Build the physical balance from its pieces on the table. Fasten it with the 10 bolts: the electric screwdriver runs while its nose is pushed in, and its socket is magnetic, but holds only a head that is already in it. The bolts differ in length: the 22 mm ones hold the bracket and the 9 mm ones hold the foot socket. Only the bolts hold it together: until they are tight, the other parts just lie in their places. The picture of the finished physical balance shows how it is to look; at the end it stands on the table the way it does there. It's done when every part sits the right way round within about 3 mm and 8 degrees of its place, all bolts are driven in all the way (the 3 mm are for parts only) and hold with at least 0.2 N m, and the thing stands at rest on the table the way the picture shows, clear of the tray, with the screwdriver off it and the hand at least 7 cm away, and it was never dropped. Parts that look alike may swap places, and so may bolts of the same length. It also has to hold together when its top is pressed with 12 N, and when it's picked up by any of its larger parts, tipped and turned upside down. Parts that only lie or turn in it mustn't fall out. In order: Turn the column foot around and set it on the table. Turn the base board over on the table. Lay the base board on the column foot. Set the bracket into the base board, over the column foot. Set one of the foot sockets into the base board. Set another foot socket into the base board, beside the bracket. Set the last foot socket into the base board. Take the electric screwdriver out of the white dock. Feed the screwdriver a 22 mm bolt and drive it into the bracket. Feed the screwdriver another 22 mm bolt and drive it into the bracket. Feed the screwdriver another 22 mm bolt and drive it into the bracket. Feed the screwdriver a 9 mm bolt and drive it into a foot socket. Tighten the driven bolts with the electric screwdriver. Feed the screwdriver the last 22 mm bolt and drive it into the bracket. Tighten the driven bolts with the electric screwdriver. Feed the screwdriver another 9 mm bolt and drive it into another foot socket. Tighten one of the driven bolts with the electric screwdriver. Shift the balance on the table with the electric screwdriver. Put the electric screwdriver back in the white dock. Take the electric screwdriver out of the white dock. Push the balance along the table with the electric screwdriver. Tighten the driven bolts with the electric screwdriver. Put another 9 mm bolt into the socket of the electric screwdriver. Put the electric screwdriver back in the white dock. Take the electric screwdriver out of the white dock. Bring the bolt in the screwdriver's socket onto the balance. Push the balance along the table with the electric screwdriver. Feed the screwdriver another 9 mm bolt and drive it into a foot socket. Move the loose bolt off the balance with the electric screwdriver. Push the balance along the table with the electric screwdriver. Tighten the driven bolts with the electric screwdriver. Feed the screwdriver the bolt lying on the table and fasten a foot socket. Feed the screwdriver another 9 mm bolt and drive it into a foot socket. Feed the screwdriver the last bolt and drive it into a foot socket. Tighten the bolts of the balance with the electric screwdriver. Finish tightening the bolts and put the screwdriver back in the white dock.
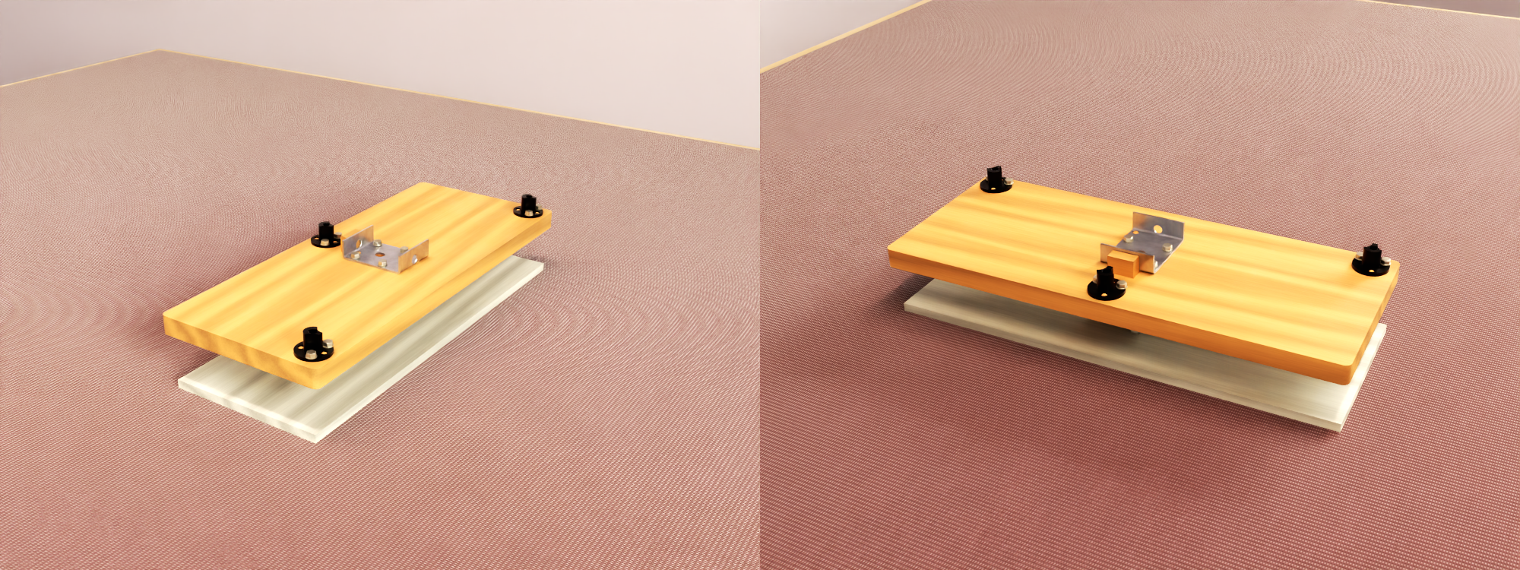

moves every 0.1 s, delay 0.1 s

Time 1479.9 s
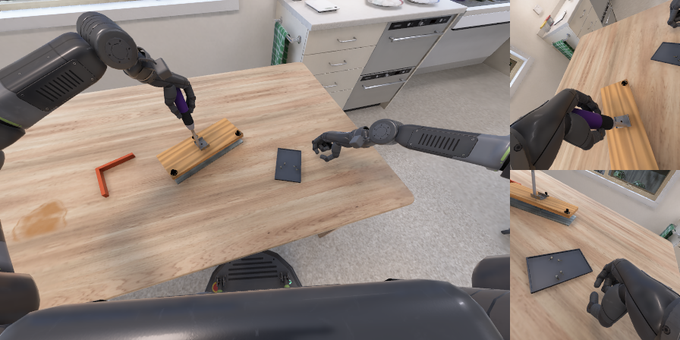C558 R559632347472595485447498585002t517535606i518559607m506543574r490540566l478539560e624552277 L444589358493599491451488413022t516473624i524434625m507437625r490457556l478458551e383552285 E497553

hold
L499498500
L498498501
L497498502
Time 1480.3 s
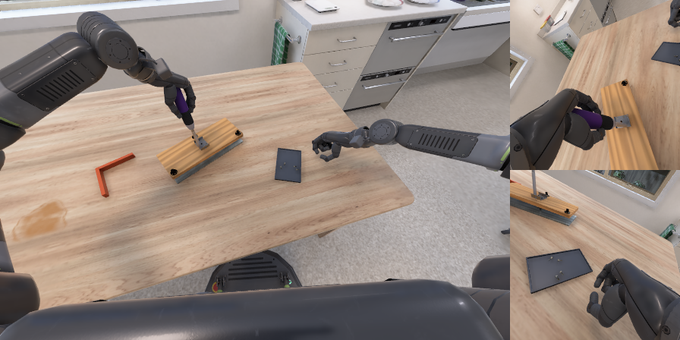C558 R559632347472595485447498585002t517535606i518559607m506543574r490540566l478539560e624552277 L444589359493599491451488413022t516473624i524434625m507437625r490457556l478458551e383552285 E497553

L497498503
L496498504
L496498504
L495498504t500475491
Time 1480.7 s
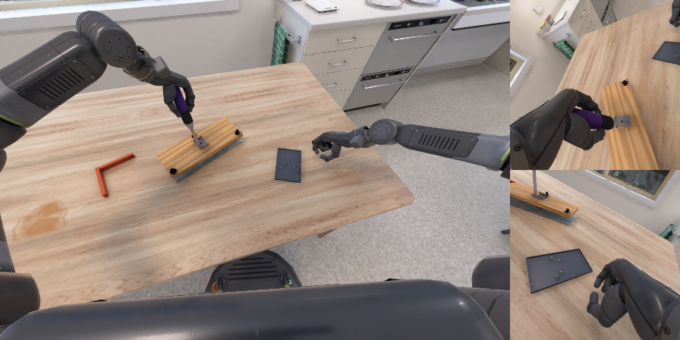C558 R559632347472595485447498585002t517535606i518559607m506543574r490540566l478539560e624552277 L443589360493599490451488413022t516473624i524434625m507437625r489457556l478458551e383552286 E497553

L495498504
L495499505
L495498505
L496498504m499504498
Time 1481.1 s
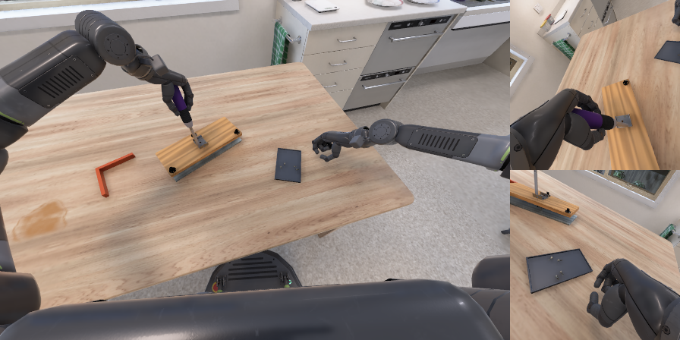C558 R559632347472595485447498585002t517535606i518559607m506543574r490540566l478539560e624552277 L441589362493599490451488413022t516473624i524434625m507438624r489457556l478458551e383552286 E497553

L496498504
L496498504
L496498504m500503499
L496498504
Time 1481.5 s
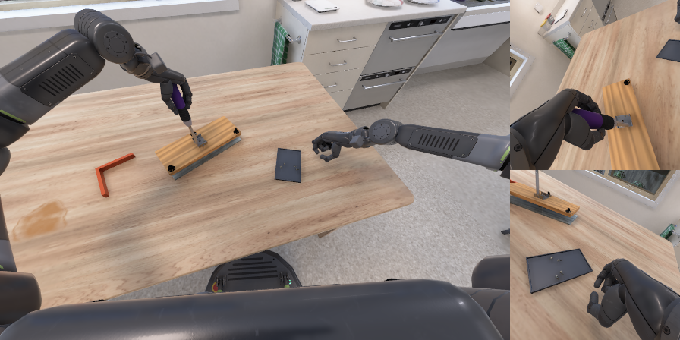C558 R559632347472595485447498585002t517535606i518559607m506543574r490540566l478539560e624552277 L440589363493599490451488413022t516473624i524434625m506438624r489457556l478458551e384552287 E497553

L496498504
L495498505m500502499
L495498505
L495498504
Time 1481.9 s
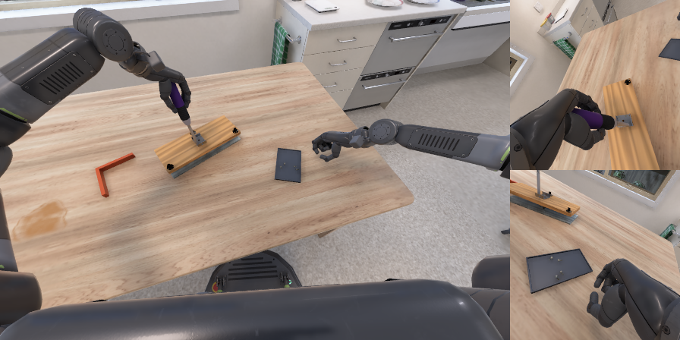C558 R559632347472595485447498585002t517535606i518559607m506543574r490540566l478539560e624552277 L439589365493599490451488414022t516473624i524434625m506438624r489457556l478458551e384552287 E497553

L495497504
L495497504t499475491
L496498504
L496498504
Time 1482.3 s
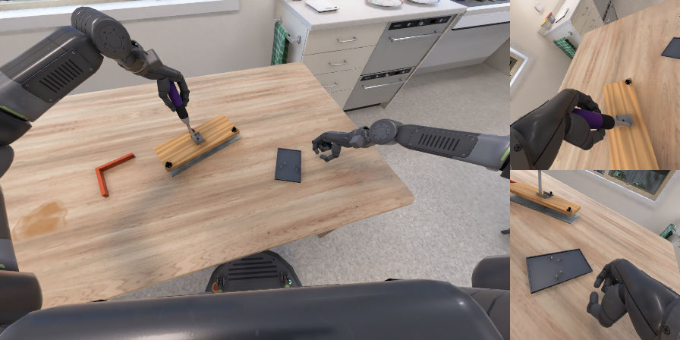C558 R559632347472595485447498585002t517535606i518559607m506543574r490540566l478539560e624552277 L437589366493599490451488414022t516473624i524434625m506438624r489457556l478458551e385552287 E497553

L495498504
L495498505
L496498505
L496498504
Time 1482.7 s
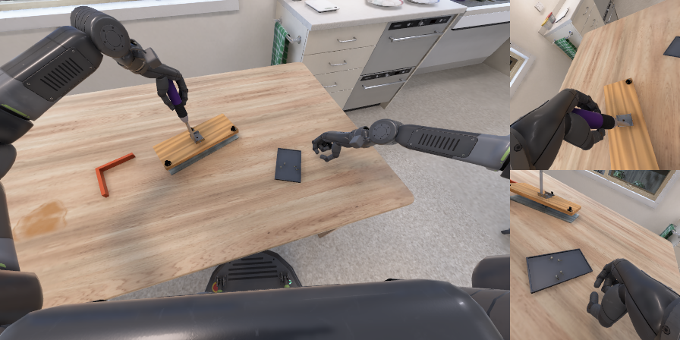C558 R559632347472595485447498585002t517535606i518559607m506543574r490540566l478539560e624552277 L436589368493599490451488414022t516473624i524434625m506438624r489457556l478458551e385552288 E497553

L496498504
L496498505m500501500
L496498505i498512497
L496498504e500496500
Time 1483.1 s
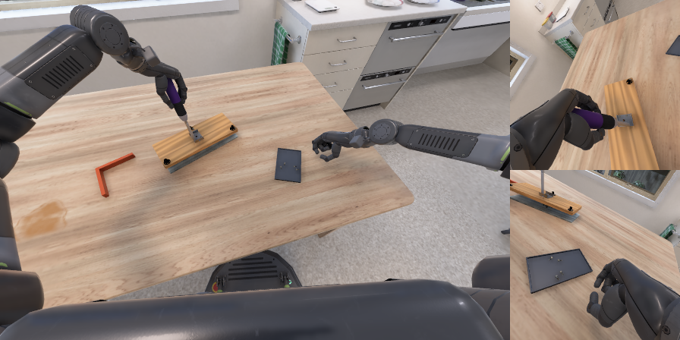C558 R559632347472595485447498585002t517535606i518559607m506543574r490540566l478539560e624552277 L435589370493599490451488414022t515473624i524434625m506438624r489456556l478458551e386552289 E497553

L497498502
L497498501i498512496
hold
hold
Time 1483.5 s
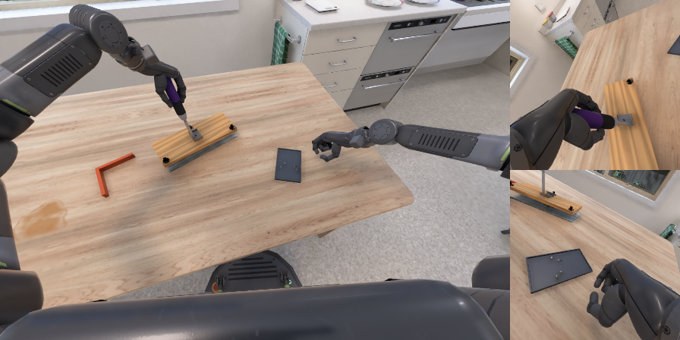C558 R559632347472595485447498585002t517535606i518559607m506543574r490540566l478539560e624552277 L434589371493599490451488413021t515473624i524434625m506438624r489457556l478458551e386551289 E497553

L499498500
hold
hold
Lt501475491
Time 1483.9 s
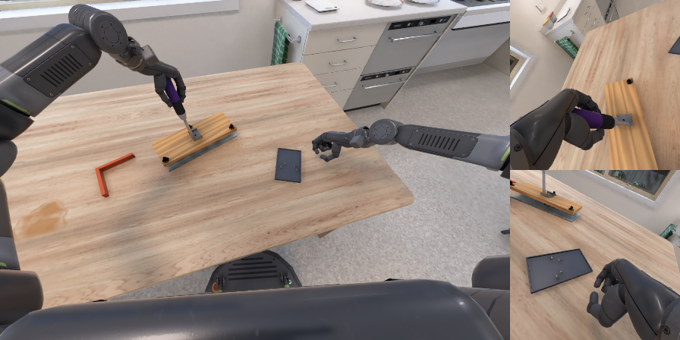C558 R559632347472595485447498585002t517535606i518559607m506543574r490540566l478539560e624552277 L434589371493599490451488413021t514473624i524434625m506438624r489457556l478458551e386551289 E497553

hold
L499498500
L499498501
L498498502t502476491
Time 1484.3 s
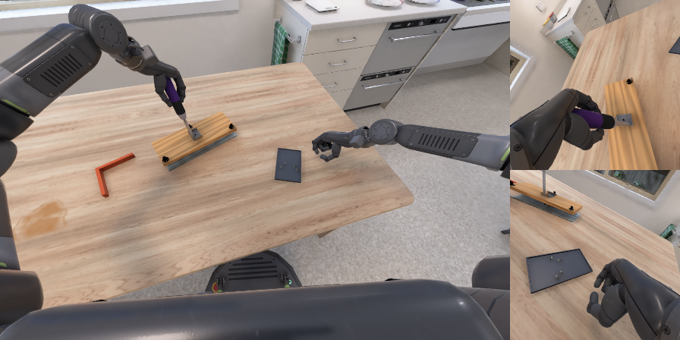C558 R559632347472595485447498585002t517535606i518559607m506543574r490540566l478539560e624552277 L434589371493599491451488413021t514472623i523433625m506438624r489457556l478458551e386551289 E497553

L497498503
L496498503501499500500i498513496
L496498503
L496498504t503476491
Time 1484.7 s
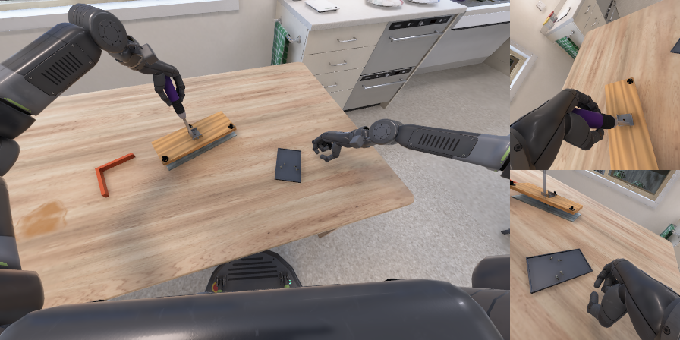C558 R559632347472595485447498585002t517535606i518559607m506543574r490540566l478539560e624552277 L433589372493599490452488413021t514472623i524434625m506438624r489457556l478458551e387551289 E497553

L496498504
L496498504
L495498504502499501500
L495498505
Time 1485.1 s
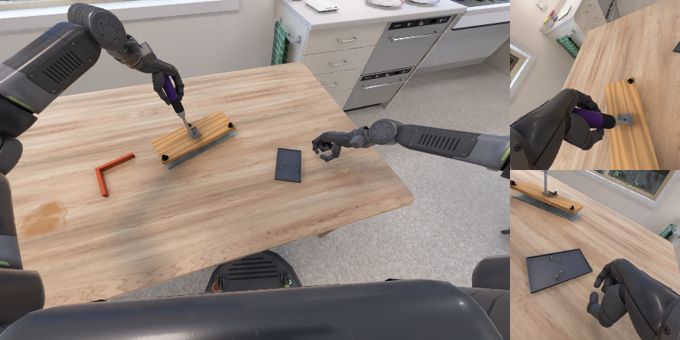C558 R559632347472595485447498585002t517535606i518559607m506543574r490540566l478539560e624552277 L432589374493599490452488413021t515472623i524434625m506439624r489457556l478458551e387552290 E497553

L496497505t503477492i498512497m500506497
L496497505502499500500
L496497504i498512496m500504498
L496498504t502476492i498513496m500502499
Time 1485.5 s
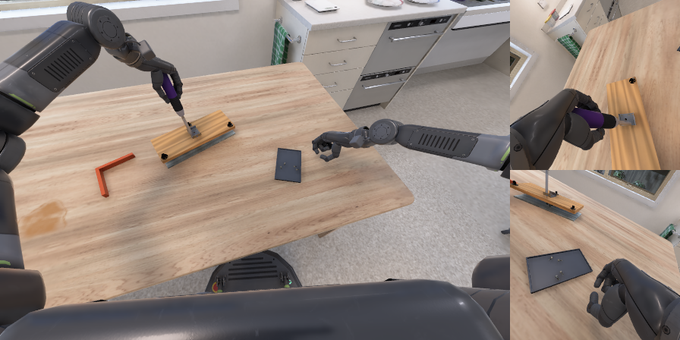C558 R559632347472595485447498585002t517535606i518559607m506543574r490540566l478539560e624552277 L430589376493599490453488413019t515472623i523433625m506442623r490457556l478458551e388551291 E497553

L497499503
L497498503501499500500
L496498503
L496497503
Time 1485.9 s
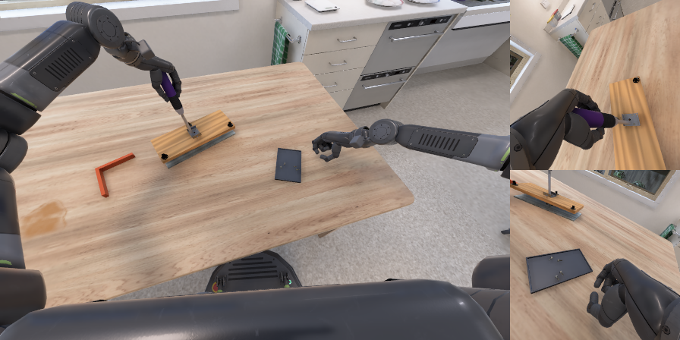C558 R559632347472595485447498585002t517535606i518559607m506543574r490540566l478539560e624552276 L429589378493599491454489412019t516471623i523433625m506441623r490457556l478458551e389552291 E497553

L496498503
L496498503500499501500
L496498502
L496498502
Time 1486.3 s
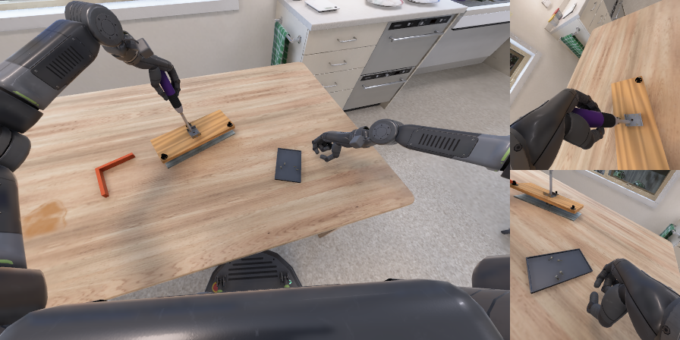C558 R559632347472595485447498585002t517535606i518559607m506543574r490540566l478539560e624552276 L427589379493599491455489412019t516471623i524432625m506441623r490457556l478458551e390551292 E497553

L496498503t501478492
L495498503m500502499
L495498503
L495498504501499500500t501475491i498518495m500505499
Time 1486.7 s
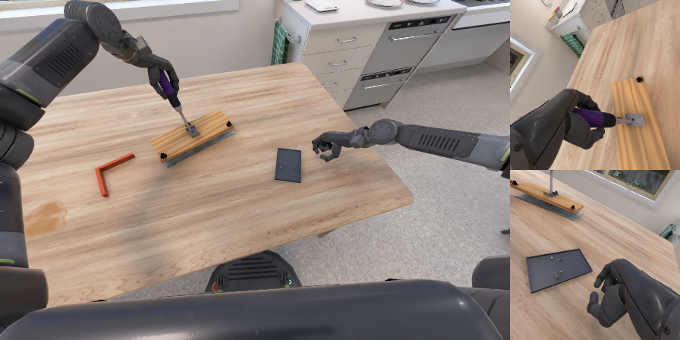C558 R559632347472595485447498585002t517535606i518559607m506543574r490540566l478539560e624552276 L426589381494599491455489412019t516471623i524432625m506441623r490457556l478458551e391551292 E497553

L495498504
L495498504501499501500i497518495
L496498504t501474491
L497498504m500502500
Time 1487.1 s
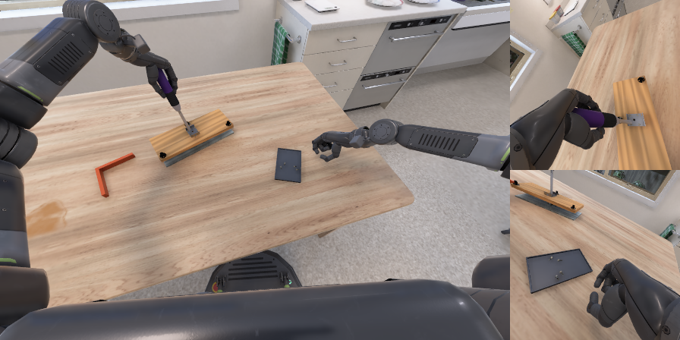C558 R559632347472595485447498585002t517535606i518559607m506543574r490540566l478539560e624552276 L424589383494599490456489411017t516471624i524433626m506444623r489457556l478458551e392551294 E497553

L497498502
L498498501
Li498518494m500501499
hold
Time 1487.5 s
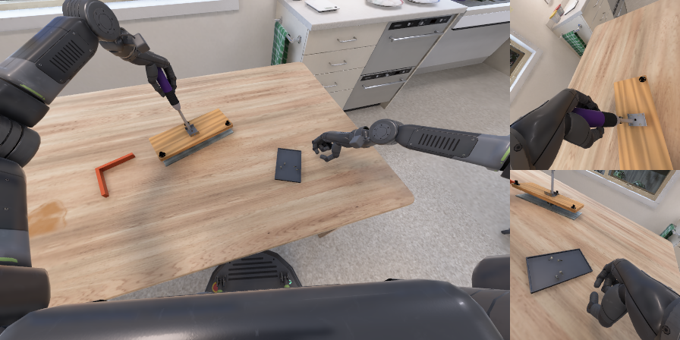C558 R559632347472595485447498585002t517535606i518559607m506543574r490540566l478539560e624552276 L424589384494599490456489411015t515469624i523433626m506445623r489457556l478458551e393551294 E497553

hold
hold
hold
hold
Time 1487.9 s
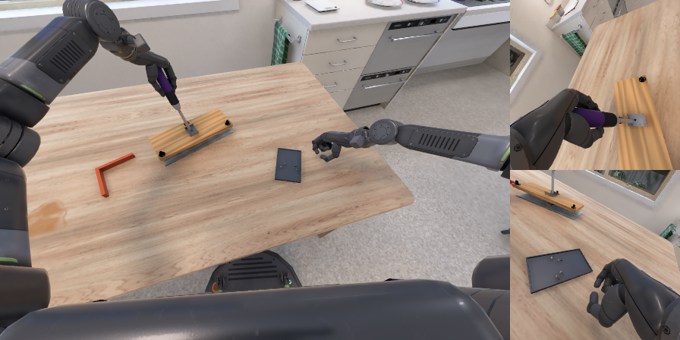C558 R559632347472595485447498585002t517535606i518559607m506543574r490540566l478539560e624552276 L424589384493599491456489411015t515469624i523433626m506445623r490457556l478458551e393551294 E497553

hold
hold
hold
hold
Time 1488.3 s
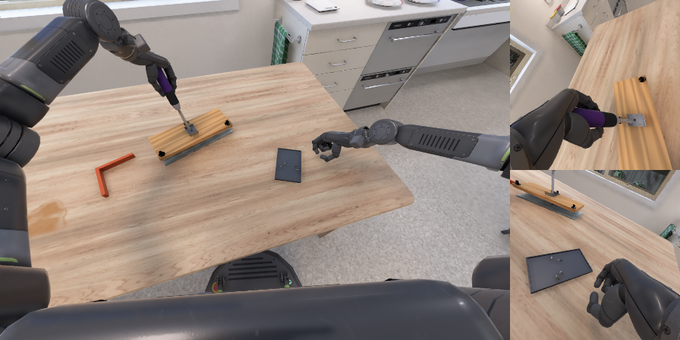C558 R559632347472595485447498585002t517535606i518559607m506543574r490540566l478539560e624552276 L424589384493599491456489411015t514469623i523433626m506444623r490457556l478458551e393551294 E497553

hold
Lt504476491
Lm499500500
Li498519494
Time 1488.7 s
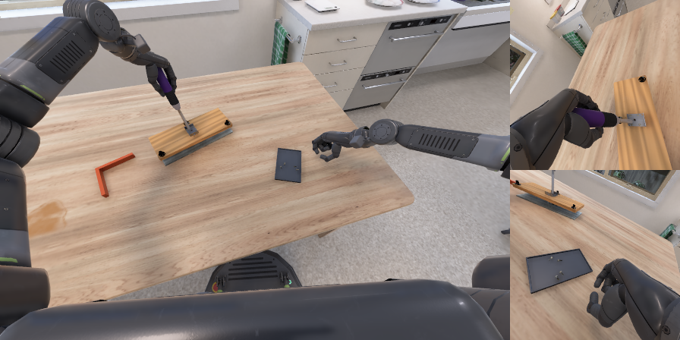C558 R559632347472595485447498585002t517535606i518559607m506543574r490540566l478539560e624552276 L424589384493599491456489411015t514469623i523433626m506444623r490457556l478458551e393551294 E497553

hold
Lt504477491i498517495m500504498
hold
hold
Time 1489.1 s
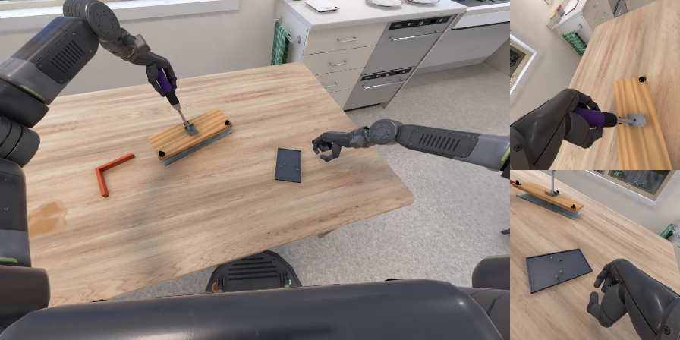C558 R559632347472595485447498585002t517535606i518559607m506543574r490540566l478539560e624552276 L424589384493599491456489411014t514469623i524433626m505446622r490457556l478458551e393551294 E497553

Lt504476491i498518494m500499500
hold
hold
hold
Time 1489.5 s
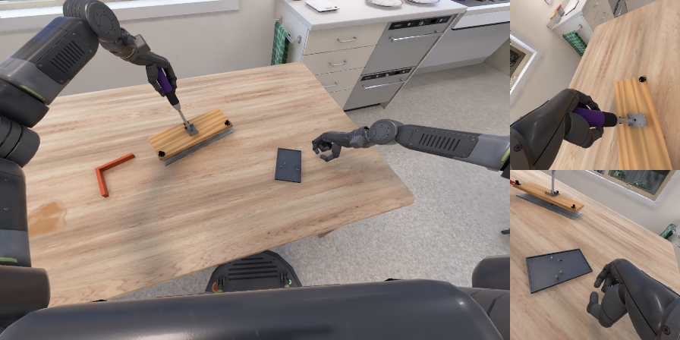C558 R559632347472595485447498585002t517535606i518559607m506543574r490540566l478539560e624552276 L424589384493599491456489411014t515469623i524433626m505446622r490457556l478458551e393551294 E497553

hold
Lt505477491m500502499
hold
Lm500501500
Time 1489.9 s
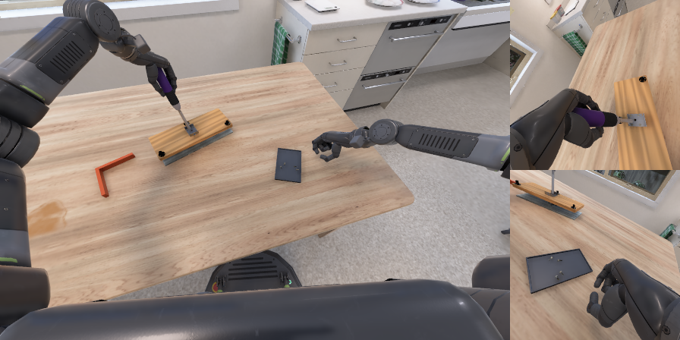C558 R559632347472595485447498585002t517535606i518559607m506543574r490540566l478539560e624552276 L424589384493599491456489411013t515469624i524433626m505447621r490457556l478458551e393551294 E497553

Li497519494m500499501
hold
Li497518494m500501499
hold
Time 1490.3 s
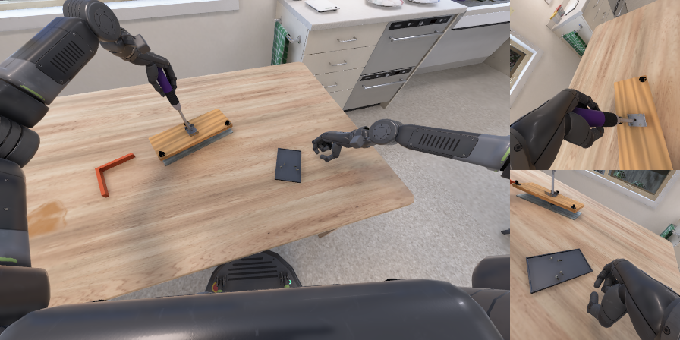C558 R559632347472595485447498585002t517535606i518559607m506543574r490540566l478539560e624552276 L424589384493599491456489411014t515469624i524433626m505446622r490457556l478458551e393551294 E497553

hold
Lm500499501
Li498519494
hold
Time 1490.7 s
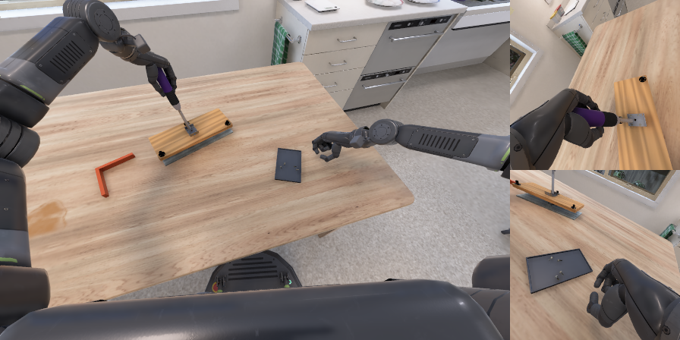C558 R559632347472595485447498585002t517535606i518559607m506543574r490540566l478539560e624552276 L424589384493599491456489411014t515469623i523433626m505446622r490457556l478458551e393551294 E497553

Li498518494m500502499
hold
hold
hold
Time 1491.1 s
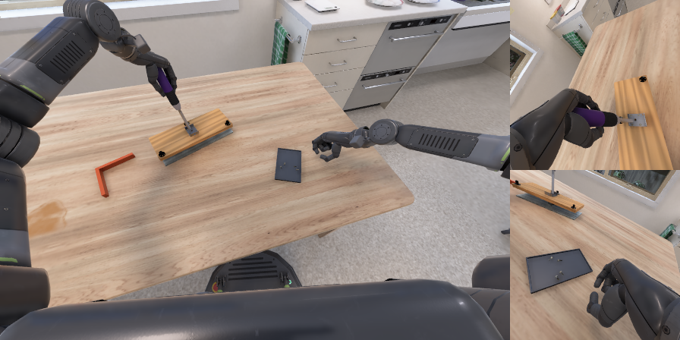C558 R559632347472595485447498585002t517535606i518559607m506543574r490540566l478539560e624552276 L424589384493599491456489411013t515469624i524433626m505447621r490457556l478458551e393551294 E497553

Li497519494m500499501
hold
R499496499 Li497518494m500501499
R499492499 L500496498i498518494
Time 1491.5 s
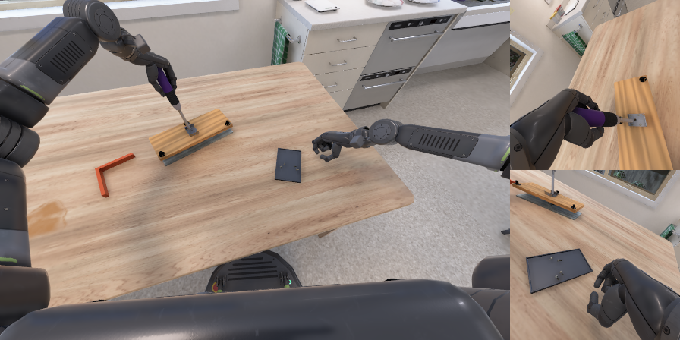C558 R559632347472595485447498585002t517535606i518559607m506543574r490540566l478539560e624552276 L424589384493599491456489411013t515469623i523433626m505447622r490457556l478458551e393551294 E497553

R499485499 L500494498
R500477499 L500492497i498519494m500498501
R500470499 L500490497
R500467499 L501488497500499500500i498518494m500500499
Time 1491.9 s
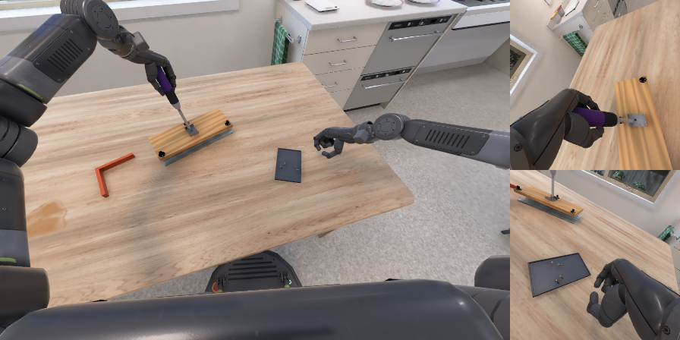C558 R559625347472595485447498585002t517535606i518559607m506543574r490540566l478539560e625551275 L424587383493599491456489411013t515469623i523433626m505447621r490457556l478458551e392551294 E497553

R500465500 L502487494500496500500m500501499
R500464499e502488495 L504486490501492501500
R500465499 L504484485501487503500
R499468498 L504482481501483504500i497518494
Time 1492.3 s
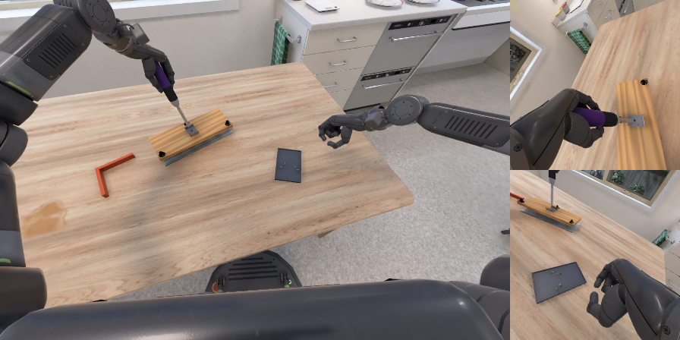C558 R559610347472595485447498585002t517535606i518559607m506543574r490540566l478539560e627545271 L425582380492599491466489407013t516469623i524433626m505447621r490457556l478458551e390548291 E497553

R499474498 L505482479500480504500
R500480499 L506481479500479504500e496484495
R501488499 L507481480500479505500
L507481480500479505500
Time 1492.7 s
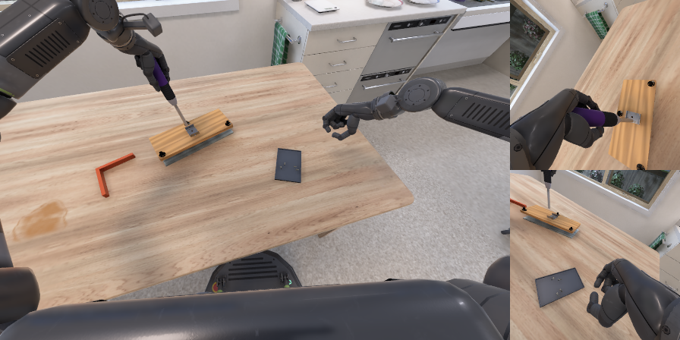C558 R559603347472595485447498585002t517535606i518559607m506543574r490540566l478539560e627544270 L427576373489599490490489401013t516468623i524433626m505447621r490457556l478458551e388544289 E497553

L507483481500480505500t505478492
L507483482501480504500
L506485484501483504500
R499499499 L504489488500488503500
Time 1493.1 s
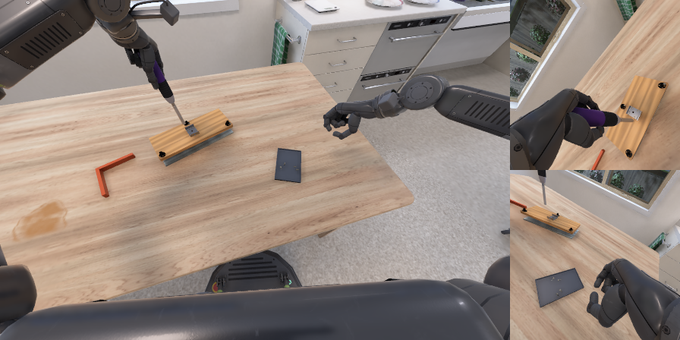C558 R559602347472595485447498585002t517535606i518559607m506543574r490540566l478539560e627544270 L430569365486598488521491403013t516469624i524433626m505447621r490457556l478458551e389538290 E497553

L502493493499493501500
L501496497499497500500
hold
hold
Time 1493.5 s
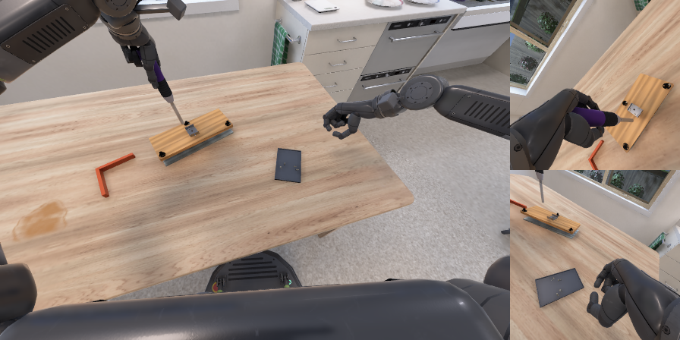C558 R559602347472595485447498585002t517535606i518559607m506543574r490540566l478539560e627544270 L430568363485598486528490404013t516468624i524433626m505447620r490457556l478458551e390537291 E497553

hold
Lt504478492
hold
hold
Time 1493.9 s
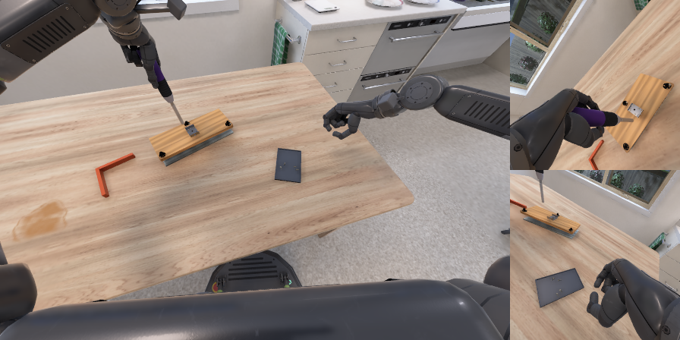C558 R559602347472595485447498584002t517535606i518559607m506543574r490540566l478539560e627544270 L431568363485598486528490404013t516468624i524433626m505447620r490457556l478458551e391536291 E497553

hold
hold
hold
hold
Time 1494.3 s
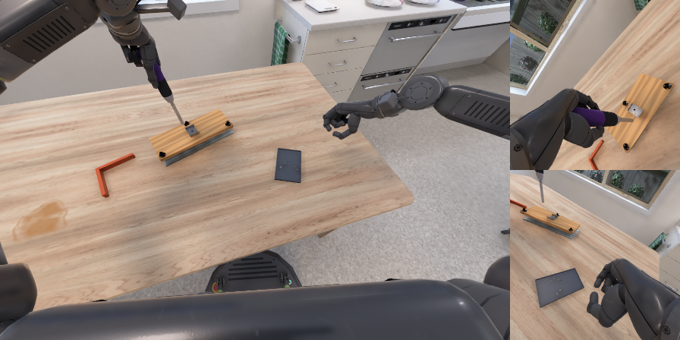C558 R559602347472595485447498585002t517535606i518559607m506543574r490540566l478539560e627544270 L431568363485598486528490404013t516468624i524433626m505447620r490457556l478458551e391536291 E497553

B499505500
B497515500
B494528500
Lt503478492 B491539500
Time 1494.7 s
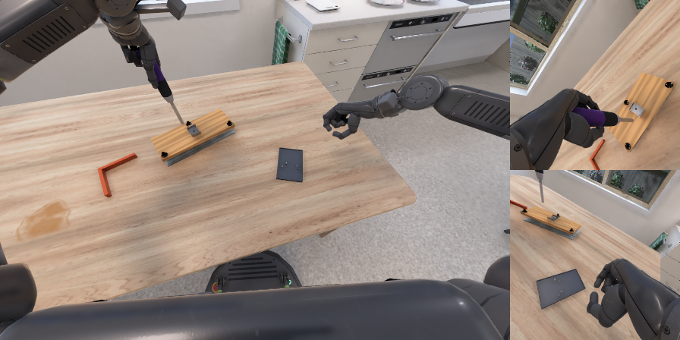C558 R555603346472595485447498585002t517535606i518559607m506543574r490540566l478539560e622544268 L427568362484598486528490404013t516468624i524433626m505447621r490457556l478458551e385536289 E497553

B489549501
B488557501
B487561500
B487562500
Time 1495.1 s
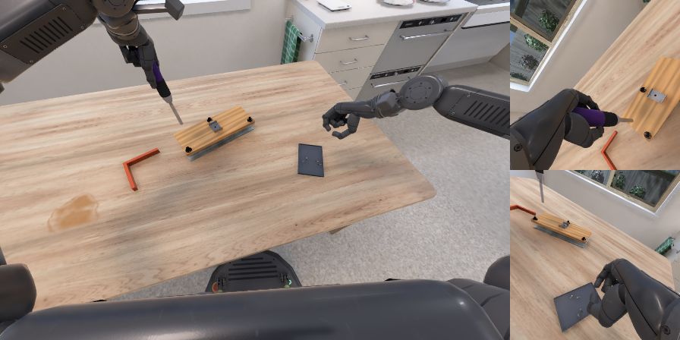C557 R553600345473595485446498584002t517535606i518559607m506543574r490540566l478539560e622542268 L424566360485598486528490405013t516468624i524433626m505447621r490457556l478458551e385535287 E497553

B487561500
B488558501
B489552501
B491543500
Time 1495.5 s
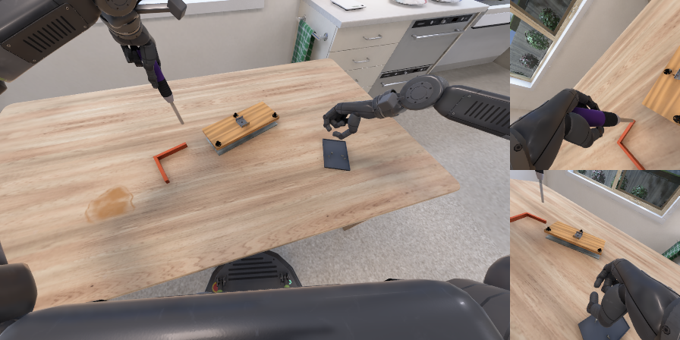C558 R556600347473595485446498584002t517535606i518559607m506543574r490540566l478539560e629542271 L427566362485598486529490405013t516468624i524433626m505447621r490457556l478458551e392535290 E497553

B493533500
B496521500
hold
hold
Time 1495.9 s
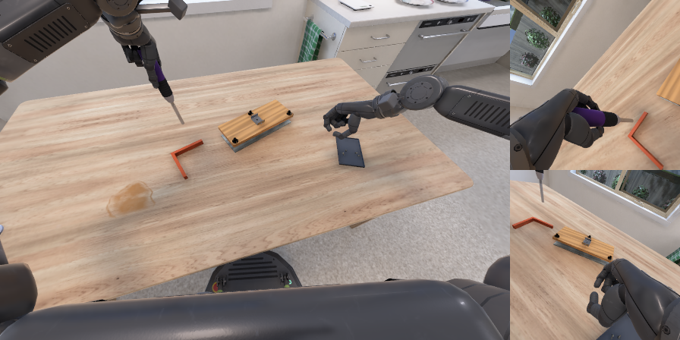C558 R556599349473595485447498585002t517535606i518559607m506543574r490540566l478539560e626541272 L428565365486598486527490404013t516468624i524433626m505447621r490457556l478458551e389534293 E497553

hold
hold
hold
hold
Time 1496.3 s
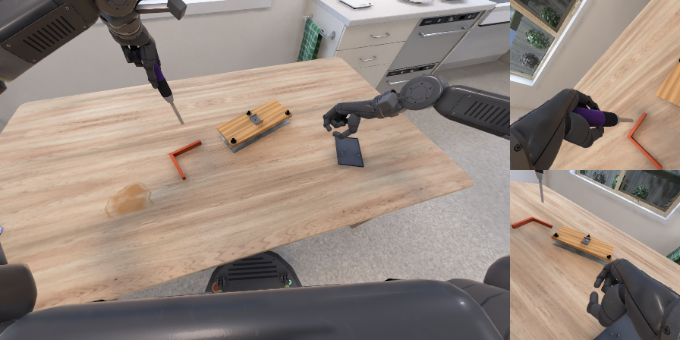C558 R557606347472595485448498585002t517535606i518559607m506543574r490540566l478539560e624547269 L429571365485598486526490404013t516468624i524433626m505447621r490457556l478458551e387540293 E497553

Lt504479492
Li497519494
hold
hold
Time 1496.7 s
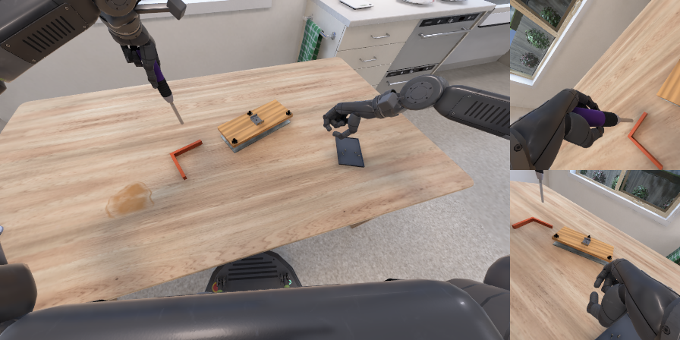C558 R557605348472595485448498585002t517535606i518559607m506543574r490540566l478539560e625547269 L429571365485598486526490404013t516468624i523433626m505447620r490457556l478458551e388540293 E497553

Lt504478492i498520493m500499501
hold
Lt504479492i499519494m500501500
hold
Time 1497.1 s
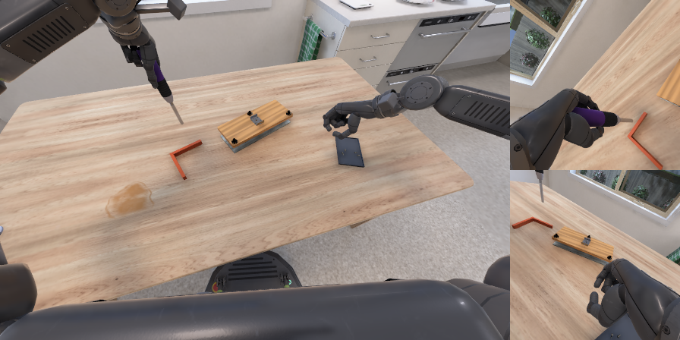C558 R557605348472595485448498585002t517535606i518559607m506543574r490540566l478539560e625547269 L429571365485598486526490404013t516468624i523433626m505447621r490457556l478458551e388540293 E497553

hold
L499498497501500501500
L496498494501499502500
L489499489501497502500
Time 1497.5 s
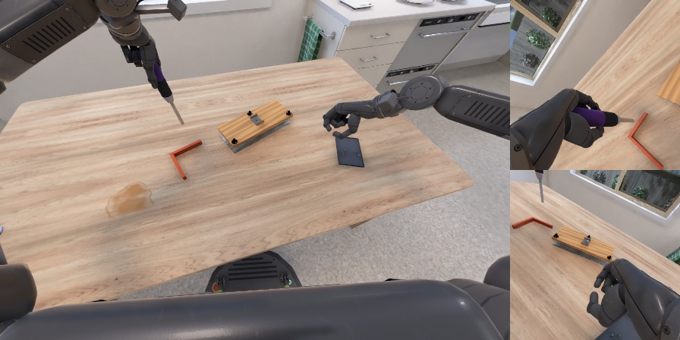C558 R557605348472595485448498585002t517535606i518559607m506543574r490540566l478539560e625547269 L429571365484598486527491404012t516468624i525433626m505448621r490457556l478458551e388540293 E497553

L481499485500495502500
L472499480500493502500t504479492
L465499476501491501500
L460499472501490500500
